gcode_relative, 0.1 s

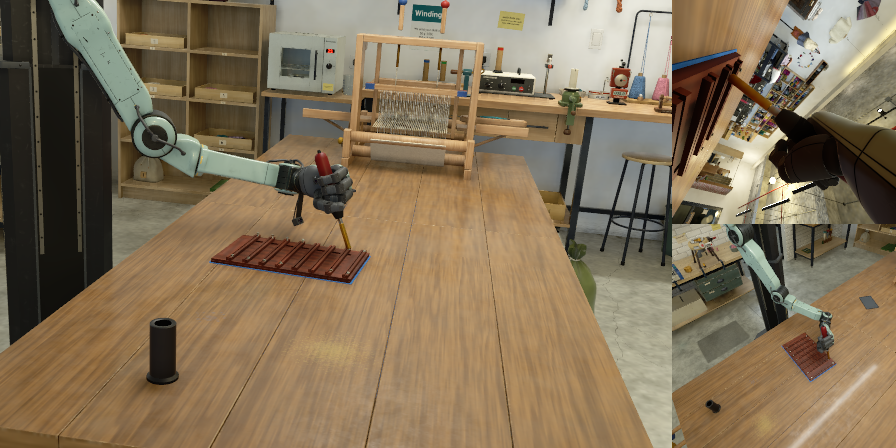R 415 510 147, 86 -50 1, 48 84 26, 0, tips 44 78 122, 27 51 78, 7 48 78, -13 43 74. Base. Camera 1913 -158 566, -87 40 -28, 40 91 7

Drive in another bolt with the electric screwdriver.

G91 G1 X-0.7 Y-1.1 Z1.4 A0.2 B-0.1 C0.0 S0.0
